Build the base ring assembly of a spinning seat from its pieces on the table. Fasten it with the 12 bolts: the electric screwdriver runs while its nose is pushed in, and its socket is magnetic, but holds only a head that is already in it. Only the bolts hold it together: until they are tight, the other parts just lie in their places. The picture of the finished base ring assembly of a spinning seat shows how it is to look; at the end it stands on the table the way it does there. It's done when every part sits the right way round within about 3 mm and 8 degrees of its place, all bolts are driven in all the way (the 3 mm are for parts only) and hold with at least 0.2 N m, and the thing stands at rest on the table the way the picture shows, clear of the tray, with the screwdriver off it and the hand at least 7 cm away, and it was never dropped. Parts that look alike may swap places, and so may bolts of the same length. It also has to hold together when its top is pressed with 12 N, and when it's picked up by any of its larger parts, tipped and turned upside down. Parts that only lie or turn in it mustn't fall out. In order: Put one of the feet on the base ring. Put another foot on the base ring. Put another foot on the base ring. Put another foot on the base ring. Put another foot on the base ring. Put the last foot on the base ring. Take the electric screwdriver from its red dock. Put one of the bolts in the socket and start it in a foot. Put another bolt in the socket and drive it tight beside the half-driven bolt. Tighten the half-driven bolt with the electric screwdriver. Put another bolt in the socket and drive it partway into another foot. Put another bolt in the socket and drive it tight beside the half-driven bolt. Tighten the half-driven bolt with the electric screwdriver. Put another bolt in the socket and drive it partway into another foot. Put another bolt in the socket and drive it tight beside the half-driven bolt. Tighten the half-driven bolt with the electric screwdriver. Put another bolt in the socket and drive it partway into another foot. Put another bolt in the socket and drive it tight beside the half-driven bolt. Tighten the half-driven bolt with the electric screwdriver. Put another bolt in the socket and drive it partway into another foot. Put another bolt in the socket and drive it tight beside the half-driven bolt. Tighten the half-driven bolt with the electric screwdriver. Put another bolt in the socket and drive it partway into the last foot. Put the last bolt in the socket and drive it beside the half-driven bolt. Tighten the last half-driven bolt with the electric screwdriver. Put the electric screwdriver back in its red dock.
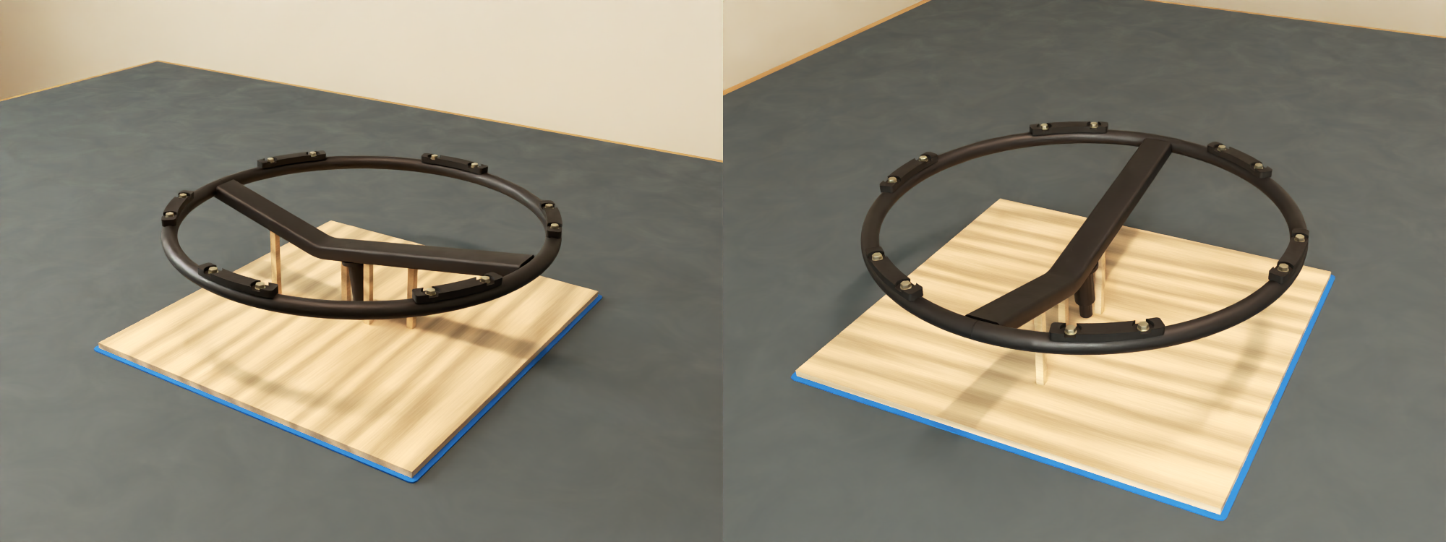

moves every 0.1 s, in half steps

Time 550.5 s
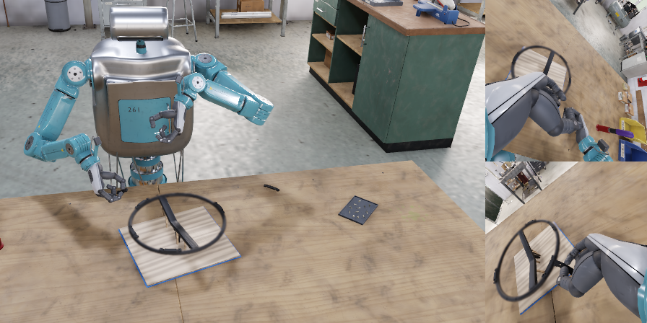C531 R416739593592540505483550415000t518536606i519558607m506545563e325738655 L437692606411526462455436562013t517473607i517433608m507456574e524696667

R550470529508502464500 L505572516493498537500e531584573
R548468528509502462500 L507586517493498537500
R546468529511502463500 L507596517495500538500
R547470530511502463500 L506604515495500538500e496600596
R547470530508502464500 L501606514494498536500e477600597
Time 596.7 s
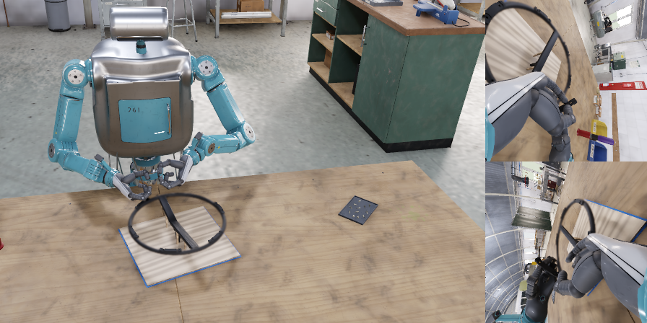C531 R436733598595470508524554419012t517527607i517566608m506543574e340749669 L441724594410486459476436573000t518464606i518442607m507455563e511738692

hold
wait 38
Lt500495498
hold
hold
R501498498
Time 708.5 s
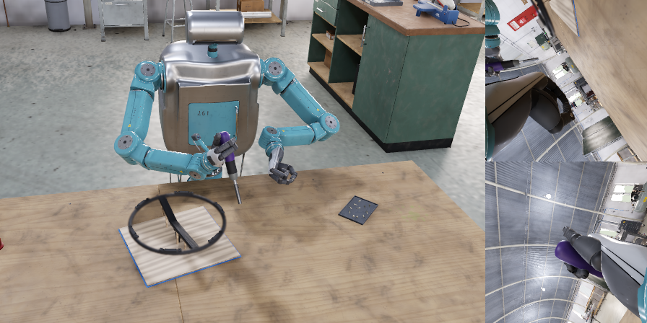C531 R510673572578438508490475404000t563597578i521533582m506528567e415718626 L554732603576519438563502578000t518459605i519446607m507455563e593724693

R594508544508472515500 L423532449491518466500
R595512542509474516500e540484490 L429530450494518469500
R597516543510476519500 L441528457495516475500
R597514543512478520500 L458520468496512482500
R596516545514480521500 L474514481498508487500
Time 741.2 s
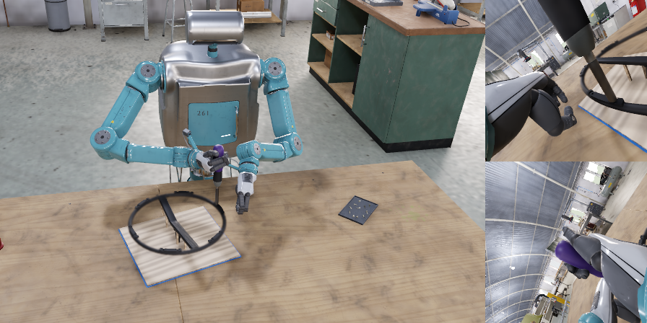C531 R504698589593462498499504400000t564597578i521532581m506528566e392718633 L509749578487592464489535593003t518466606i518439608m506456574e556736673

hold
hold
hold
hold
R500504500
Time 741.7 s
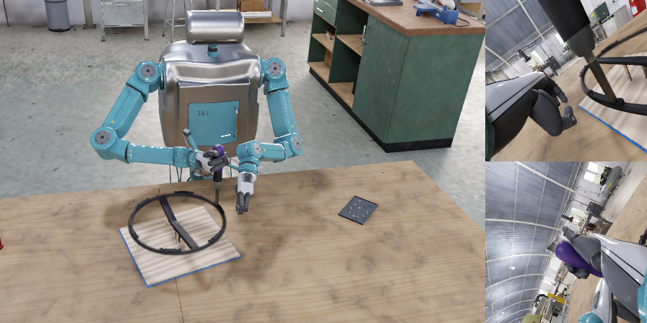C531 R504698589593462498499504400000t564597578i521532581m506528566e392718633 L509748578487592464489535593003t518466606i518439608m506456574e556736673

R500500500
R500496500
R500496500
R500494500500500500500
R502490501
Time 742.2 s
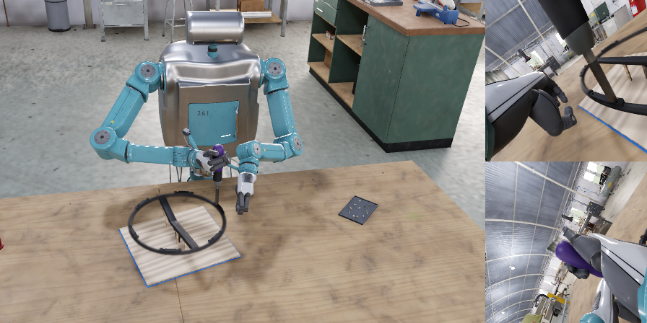C531 R503697589593462498499504400000t563597578i521532581m505528566e392718633 L509749578487592464489535593003t518466606i518439608m506456574e556737673

R502486501
R500486500
R498490499
R498488499
R500486500
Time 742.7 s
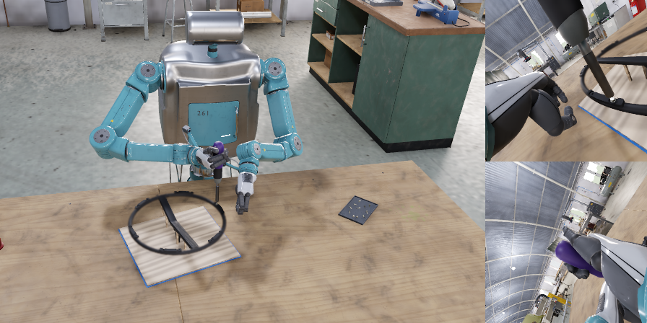C531 R503694589592462498499504400000t563597578i521532581m505528566e392717632 L509749578487592464489535593003t518466606i518439608m506456574e556736673

R502488501
R502488501
R502486501
R500490500
R500496500
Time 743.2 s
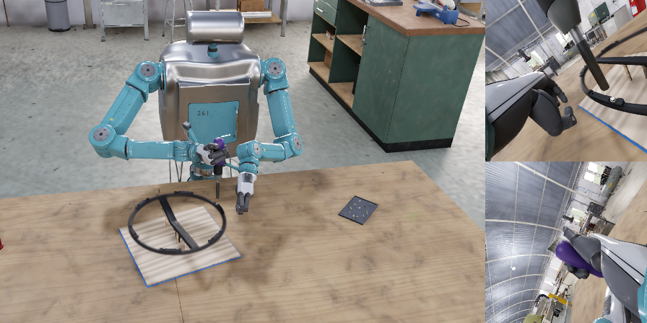C531 R504691589592462498499504400000t563597578i521532581m505528566e392715631 L509749578487592464489535593003t518466606i518439608m506456574e556736673

hold
hold
hold
hold
hold
hold
R500498500
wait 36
R500496500 L504500502
R500490500 L514502508502496501500
R500482500 L531504514502490501500
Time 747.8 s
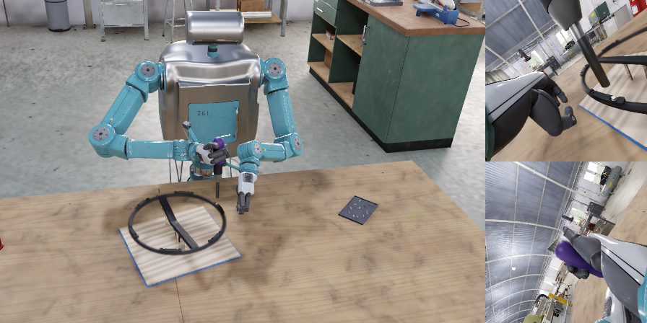C531 R504691589592462498499504400000t563597578i521532581m505528566e392714631 L510749579487592464488535593003t518466606i518439608m506456574e557737674

R501474503499500502500 L552506521504484500500
R501470503 L571506529506478501500
R499472502 L586506538508474502500
R500480500 L595508542511470501500e541508538
R500488500 L600510543511470501500
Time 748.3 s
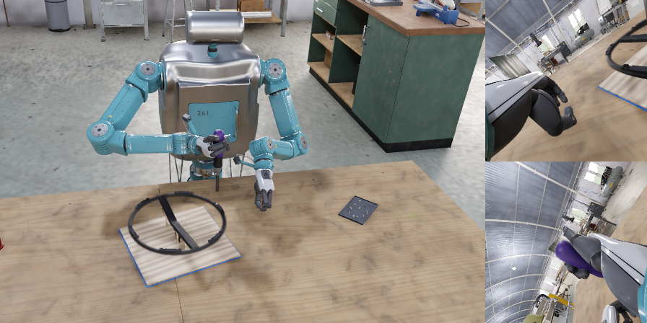C531 R503684589592462498499504400000t563597578i521532581m505528566e391710629 L530750587493594467468529590003t518466606i518439608m506456574e565740682

L602512542509470500500
L602512542509468500500
L601510541511468501500e537498533
L600508538511470501500
L600508538510470503500
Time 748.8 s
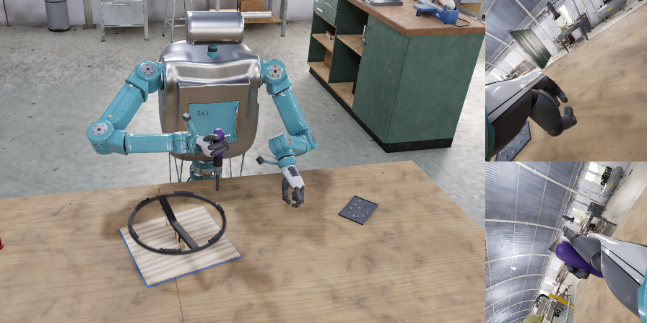C531 R503684589592462498499504400000t563597578i521532581m505528566e391710628 L557753599499597474444521580003t518466606i518439608m506456574e575740692

L600508538508470502500
L600508538509470500500e532488529
L600512538511470501500
L600512538511468501500
L600514543511468501500
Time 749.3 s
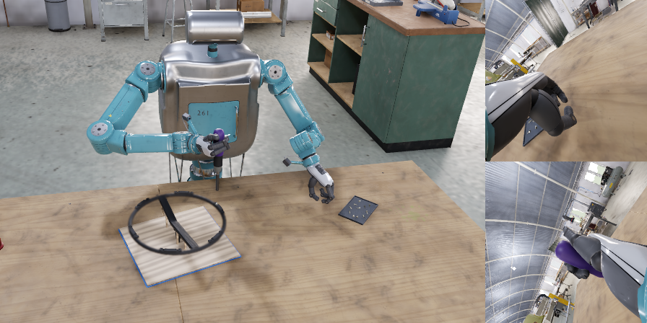C531 R503684589592462498499504400000t563597578i521532581m505528566e391710628 L584756610503599483423513563003t518466606i518439608m506456574e582737700

L602512544509470500500
L602510542509470500500e531482523
L599508540509470500500
L601508541509470500500
L596510541508470502500
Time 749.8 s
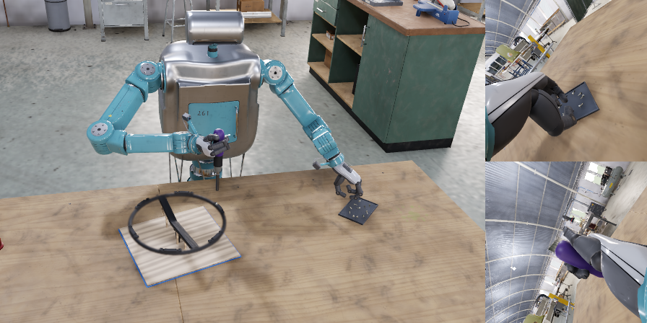C531 R503684589592462498499504400000t563597578i521532581m505528566e391710628 L611759622505600492409508540003t518466606i518439608m506456574e589733706

L586512538508474502500
L571510529507480499500
L549504519505486498500
L528500511503490499500
L512500507
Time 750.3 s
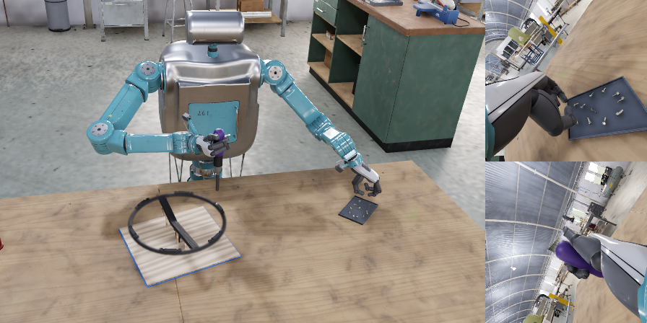C531 R503684589592462498499504400000t563597578i521532581m505528566e391710628 L627761629504600498403505524003t518466606i518439608m506456574e592731707

hold
hold
L498500499
hold
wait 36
L501502498
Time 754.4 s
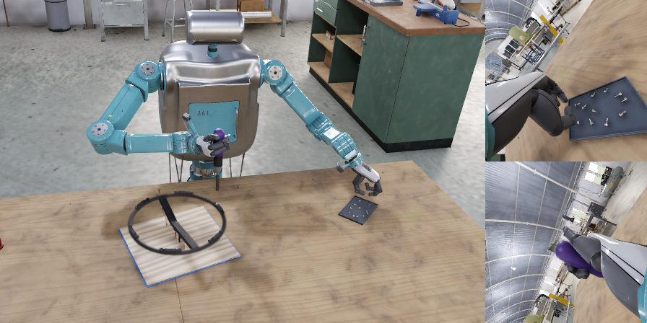C531 R503684589592462498499504400000t563597578i521532581m505528566e391710628 L628761629505600499403505523003t518466606i518439608m506456574e592731707

L501510494
L499518488
L498530483
L497534480
L497534485
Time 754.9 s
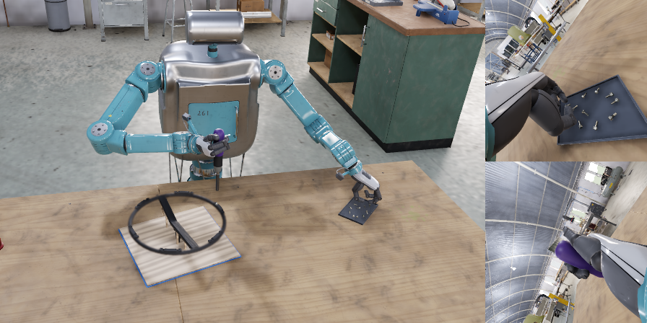C531 R503684589592462498499504400000t563597578i521532581m505528566e391710628 L627768625505600499403505523003t518466606i518439608m506456574e590732704

L498528492
L499520497
L498512499
hold
hold
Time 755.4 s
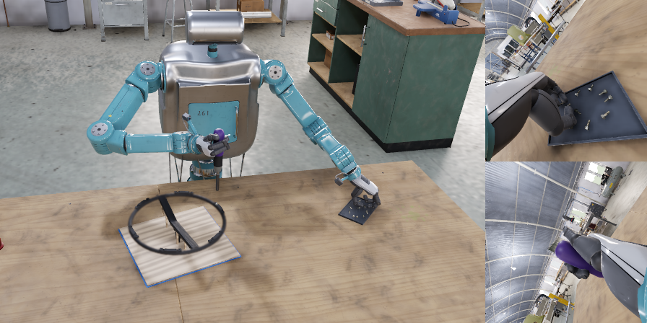C531 R503684589592462498499504400000t563597578i521532581m505528566e391710628 L627772624505600499403505523003t518466606i518439608m506456574e588734703

L500500500
hold
hold
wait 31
L500502500
hold
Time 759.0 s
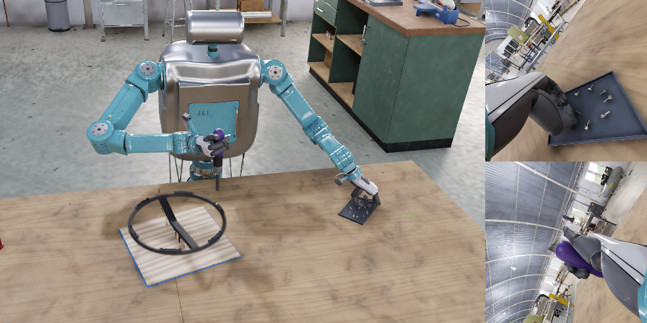C531 R503684589592462498499504400000t563597578i521532581m505528566e391710628 L627772624505600499403505523003t518466606i518439608m506456574e588734703

L500502500
L500504500t500499500i500502500
Lt500498499i500502499
L500504500t500496499i500503499m500500497
Lt500496499i500503499
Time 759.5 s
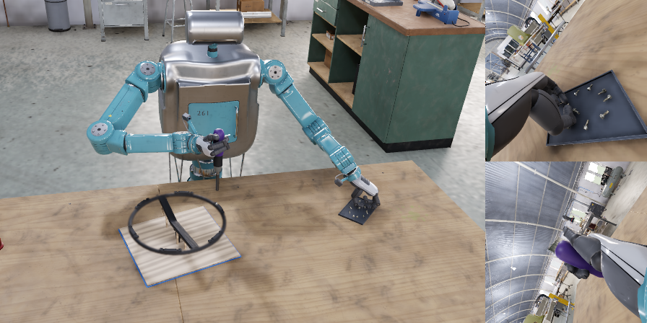C531 R503684589592462498499504400000t563597578i521532581m505528566e391710628 L627772624505600498403505523000t518463605i518442607m506456572e588734703

Lm500500497
Li500502499m500500497
Lt500498500m500500497
Lm500500497
L500502500i500501500m500500497
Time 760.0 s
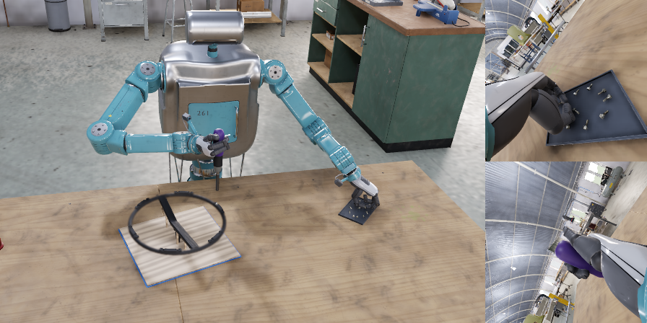C531 R503684589592462498499504400000t563597578i521532581m505528566e391710628 L627773624505600499403505523000t518460605i519444606m506456568e588734703

Lt500499500i500502500m500500497
L500500500t500499500m500500497
Lt500498500m500500497
Li500501500m500499498
Li500502500
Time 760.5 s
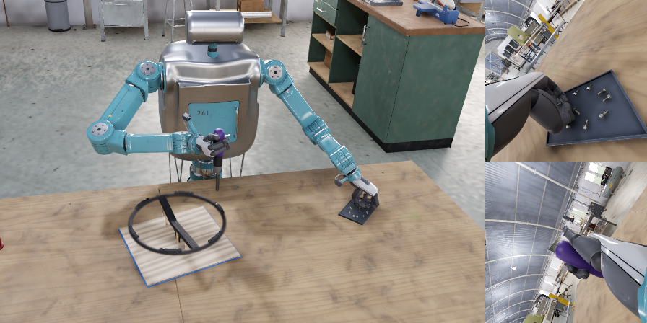C531 R503684589592462498499504400000t563597578i521532581m505528566e391710628 L627773624505600499403505523000t518459605i519445606m506456563e588734703

Lm500499499
L500496500i500501500
Li500501500m500500501
L500500500t500498499i500502499
L500500500
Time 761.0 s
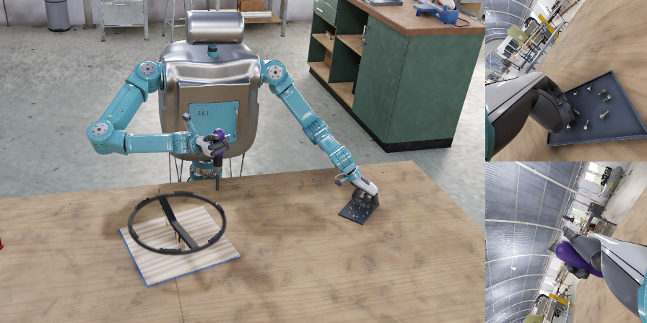C531 R503684589592462498499504400000t563597578i521532581m505528566e391710628 L627772624505600499403505523000t518459605i519446607m506455564e588734703

L500496500t500497499m500500499
hold
L502496501i500503499
L500496500
L500496500
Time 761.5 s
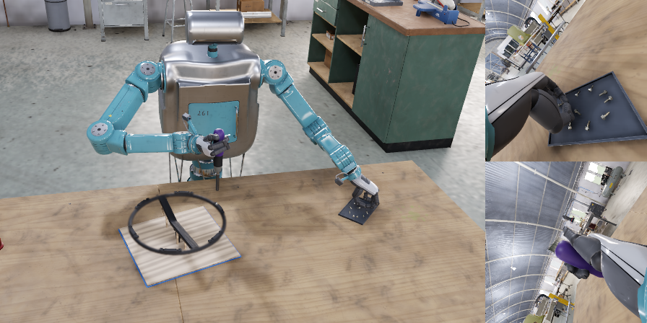C531 R504684589592462498499504400000t563597578i521532581m505528566e391710628 L627771624505600498403505523000t518459605i519446607m506455563e588734703

hold
hold
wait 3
Le477518492
hold
L499500502
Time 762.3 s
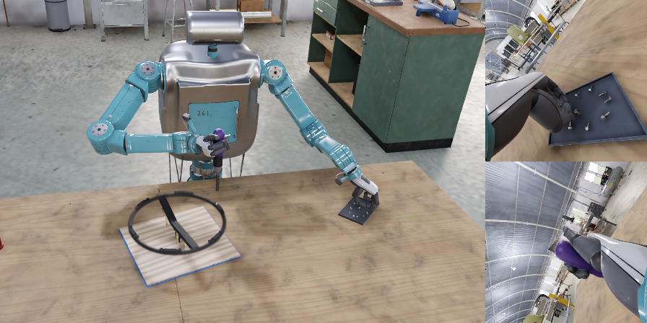C531 R503684589592462498499504400000t563597578i521532581m505528566e391710628 L627771624505600498403505523000t518459605i519446607m506455563e585736702

L501490503i501503498
L501482503
L500474500501502498500
L498468499502504496500
L496466498503508490500
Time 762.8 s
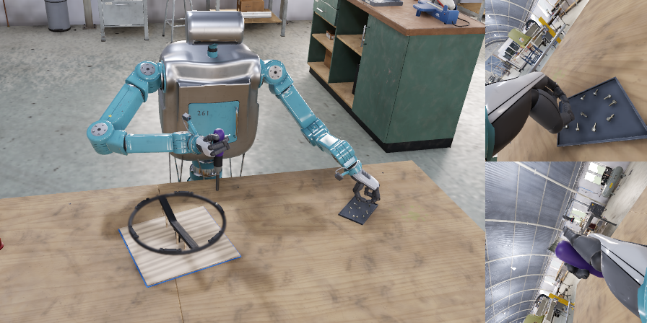C531 R503684589592462498499504400000t563597578i521532581m505528566e391710628 L627765624507600499404507525000t518459605i519446607m506455563e586735702

L493468496505512487500
L488476496508518481500
L487480495508522477500
L486484492508524473500
L484484491510524473500
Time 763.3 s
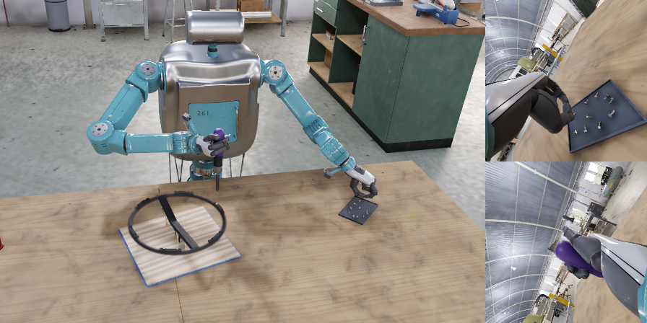C531 R503684589592462498499504400000t563597578i521532581m505528566e391710628 L625759623527596503413523544000t518459605i519446607m506455563e589733704

L481482490510524473500
L480480487510526473500
L477480483510526473500
L474480481508524473500
R504488502500498500500 L472480480508524473500
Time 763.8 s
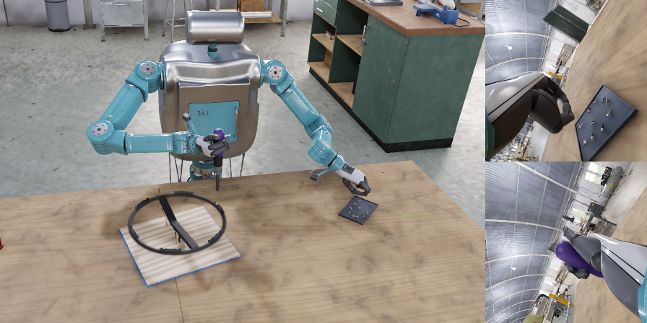C531 R504684589592462498500504400000t563597578i521532581m505528566e391710628 L619753619551586503433538564000t518459605i519446607m506455563e590732705

R507474504499496497500 L469480481510526473500
R514452508496494495500 L467480482510526473500
R520432513492492493500 L462480482510524473500e506492497
R524414518490488490500 L459480480508524473500
R526402519489486487500 L458482477508524473500
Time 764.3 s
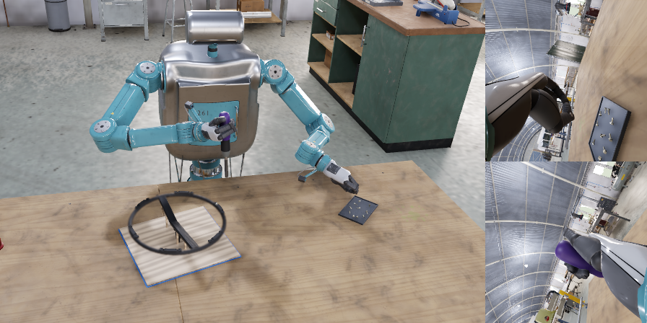C531 R508667593589455508508498400000t563597578i521532581m505528566e395706625 L610747613571570496461545580000t518459605i519446607m506455563e591731704

R527398521488486489500 L455482478510526473500t501497499
R531398523490484490500 L452482479510526473500
R533400527489484492500 L451482481510524473500
R537400529489482492500 L448482479510524473500
R541400529489482494500 L446482478510526473500
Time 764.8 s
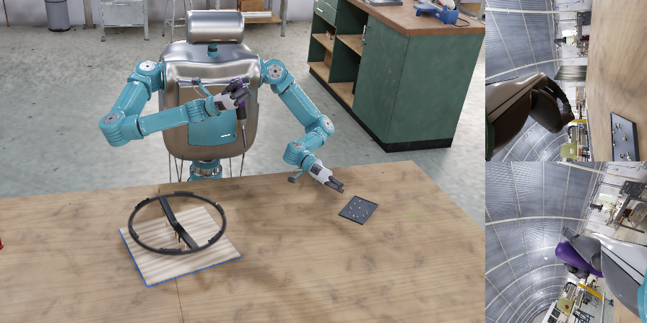C531 R517640600582449526522486403000t563597578i521532581m505528566e406696618 L598742606584551483492543590000t518459606i519446607m506455563e590731701

R545404531490482497500 L443484478508526473500
R555416532488482501500 L441486479508526473500e498496483
R568436530491480504500 L438488480510524473500
R576472523493484508500e560452494 L438490480510524473500
R580506516498488512500 L436490479510526473500
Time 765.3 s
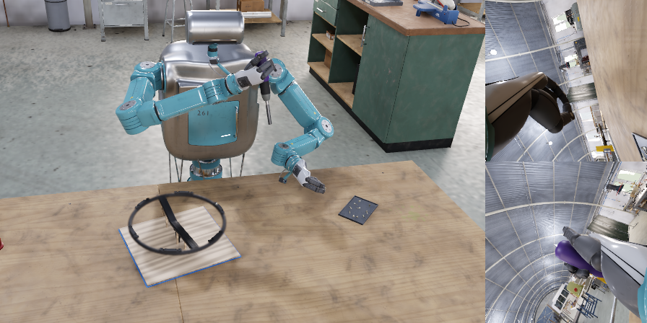C531 R534625609577453543538480410000t563597578i521532581m505528566e421682615 L582738600589532467522532592000t518459606i519446607m506455563e589731697

R577542505501494514500 L433494482510526473500
R568570496505500516500 L430498483510526473500
R559590487508504515500 L430502483510524473500
R552594485509508512500 L427500483508524473500e488500475
R546598482510510510500 L426502485510526473500
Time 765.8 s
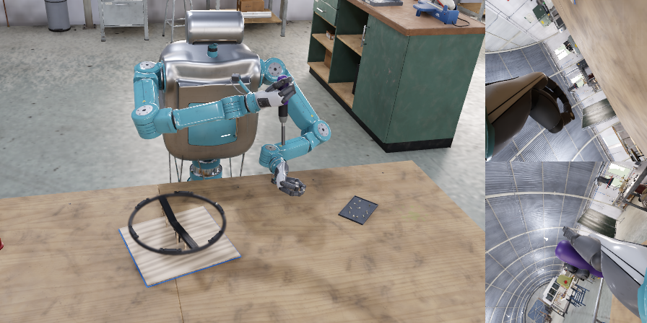C531 R550645607583460539539490408000t563597578i521532581m505528566e433686616 L562736595585513449549515586000t518459606i519446607m506455563e585731691

R542598482510510510500 L425502487510526473500
R536598481509512509500 L424504489510526473500
R531600480510512507500 L425506491510524473500
R525600479511512506500 L430510494508522477500
R518594483511512506500 L439508494507520479500e488496480
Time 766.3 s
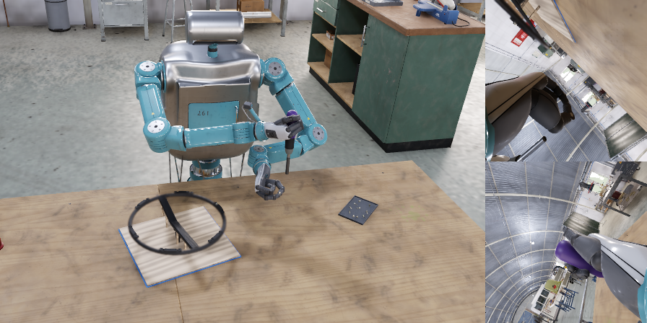C531 R559672601588462526529502404000t563597578i521532581m505528566e440701621 L543738591574500432568494573000t518459606i519446607m506455563e581732686

R507576488509510505500 L456504497506516485500
R498558495505506503500 L473502499503510490500
R496536500 L486502501
R494518503 L496500500501502498500
hold
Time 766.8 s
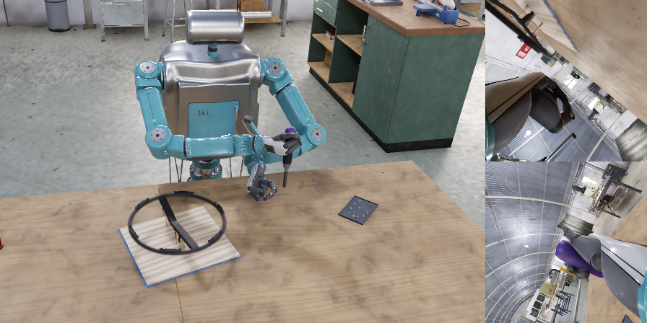C531 R559683600590462522526505403000t563597578i521532581m505528566e441711625 L537738591569496428572488569000t518459606i519446607m506455563e580731683

L500500500
hold
hold
hold
R500500500
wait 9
R496498498
R483496493
R469496486
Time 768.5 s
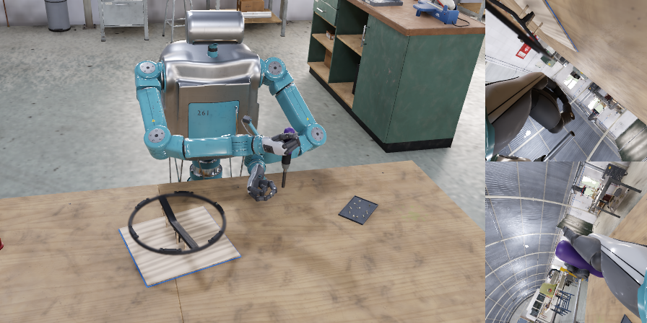C531 R557683599590462522526505403000t563597578i521532581m505528566e439711624 L537738591569497428572488569000t518459606i519446607m506455563e580731683

R458502482e460498490
R456508481
R468514487
R485514494
R496510498
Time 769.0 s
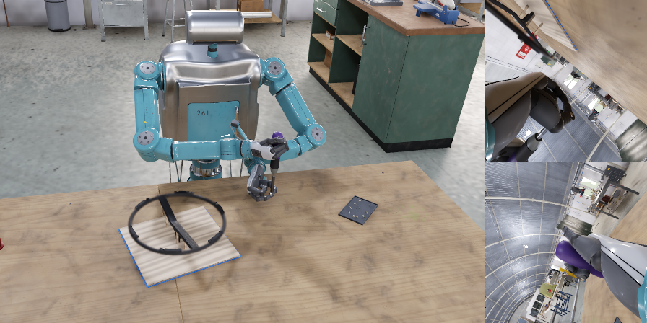C531 R548686595590462522526505403000t563597578i521532581m505528566e431713624 L537738591569497427572488569000t518459606i519446607m506455563e580731683

hold
hold
hold
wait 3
Lt501497498
hold
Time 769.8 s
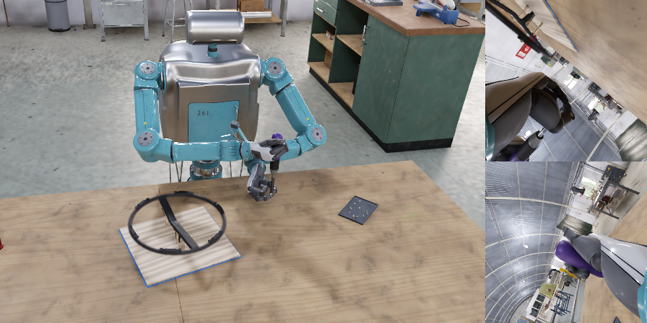C531 R548686595590462522526505403000t563597578i521532581m505528566e431714624 L537738591569497428572488569000t519459606i519446607m506455563e580731683

hold
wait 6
R500502500
R500506500
R502512501
R504516500
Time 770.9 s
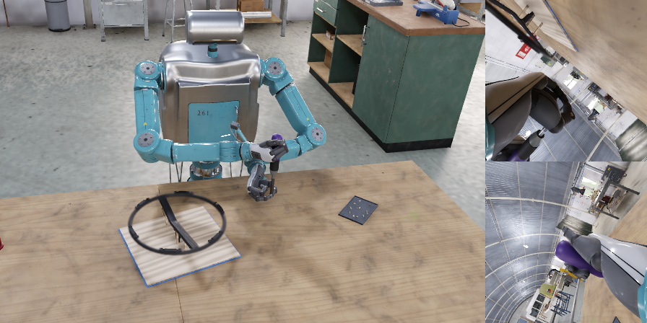C531 R548687595590462522526505403000t564597578i521532581m505528566e431715625 L537738591569497428572488569000t519459606i519446607m506455563e580731683

R506518501 L500498500i500503499
R504516502
R501514503
R499506502 Lt499497498
R497496501
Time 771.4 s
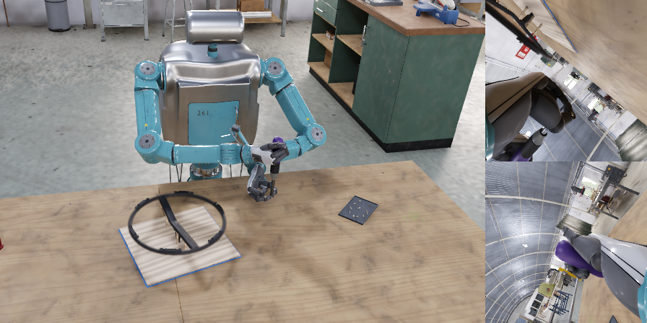C531 R549690595590463522526505403000t564597578i521532581m506528566e432716626 L537739591569497427572488569000t520459606i519446607m506455563e580731684

R496488500 Lt498497499i500502499m500500501
R496486500 Lt499497499m500500502
R497486501
R497486501
R500484500 Lm500500501
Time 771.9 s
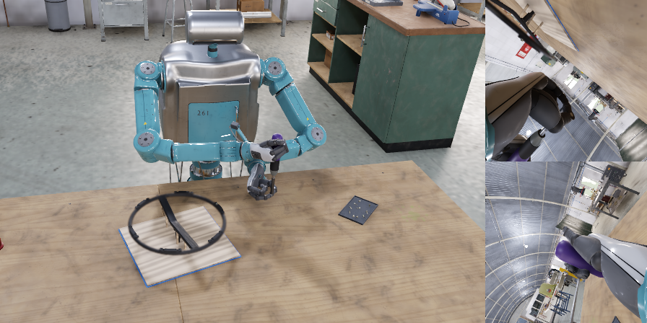C531 R548687595590462522526505403000t564597578i521532581m505528566e431714624 L537738591569496428572488569000t518459606i519446607m506455564e580731683

R500484500
R502490501
Lt500498499i501502499
Li501503499m500500499
Lt500497498
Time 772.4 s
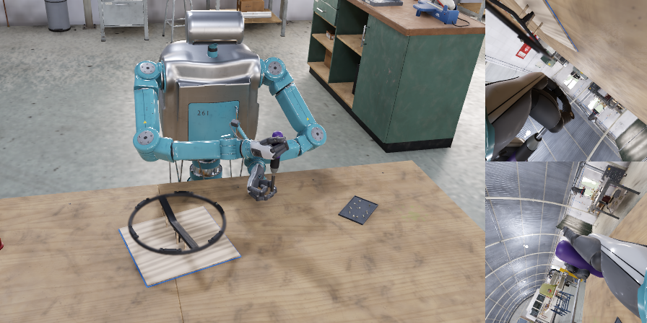C531 R548685595590462522526505403000t564597578i521532581m505528566e431713624 L537738591569497428572488569000t518458606i520447607m506455565e580731683

hold
Lm500499499
hold
hold
hold
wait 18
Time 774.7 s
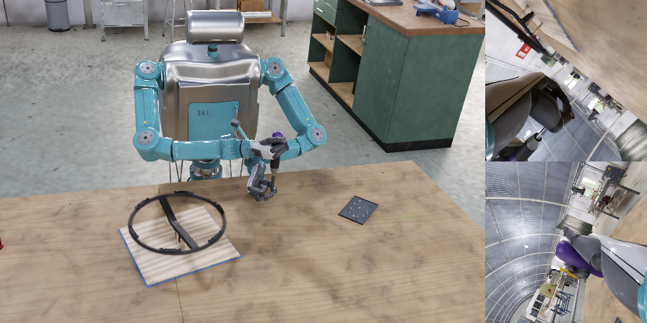C531 R548685595590462522526505403000t564597578i521532581m505528566e431712624 L537738591569497428572488569000t518458606i520447607m506455563e580731683

hold
hold
hold
hold
hold
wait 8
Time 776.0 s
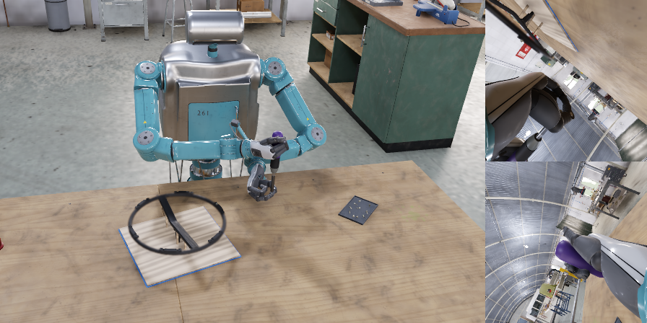C531 R548685595590462522526505403000t564597578i521532581m505528566e431712624 L537738591569497428572488569000t518458606i520447607m506455563e580731683

R500496500 Lt501492495i501507496m500501501
R500492500 L498502504t502485490i502514491m500501502
R490488497499502502500 L493506508t503480485i503518487m500501501
R476490494498504504500 L486510513t503479485m500500499
R457496486497508505500 L479510518i504518486
